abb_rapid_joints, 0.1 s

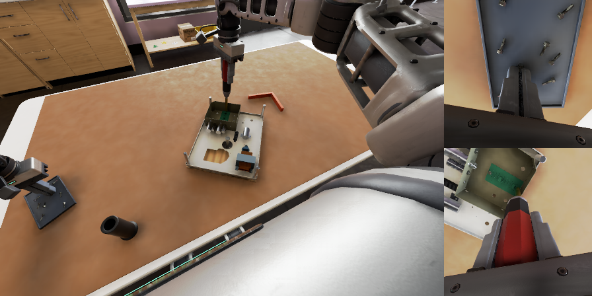R joints 97 31 -103 52 -79 87 -75, 586 -277 945, -2 0 -100, 100 9 -2, 31. L joints 67 53 -83 69 -99 74 -153, 499 393 775, 0 0 -100, -20 98 0, 2. Torso joints 387. Base. Head -25 54. Camera 104 -31 1250, 53 -25 -81, -42 -91 0
T_ROB_R: MoveAbsJ [97.0,30.8,-103.2,51.8,-78.9,87.1,-75.1], vmax, fine, tool0;
T_ROB_R: g_MoveTo 30.9;
T_ROB_L: MoveAbsJ [66.7,53.3,-83.2,68.8,-98.9,73.9,-152.6], vmax, fine, tool0;
T_ROB_L: g_MoveTo 1.8;
Set_torso [386.7];
Set_base [0.0,0.0,0.0];
Set_head [-25.1,54.1];

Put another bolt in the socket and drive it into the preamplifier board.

T_ROB_R: MoveAbsJ [95.9,30.7,-103.4,51.4,-79.0,86.2,-75.4], vmax, fine, tool0;
T_ROB_R: g_MoveTo 0.3;
T_ROB_L: MoveAbsJ [66.7,53.0,-83.3,68.4,-98.9,74.0,-152.7], vmax, fine, tool0;
T_ROB_L: g_MoveTo 0.4;
Set_base [0.1,0.0,0.0];
Set_head [-24.9,54.1];
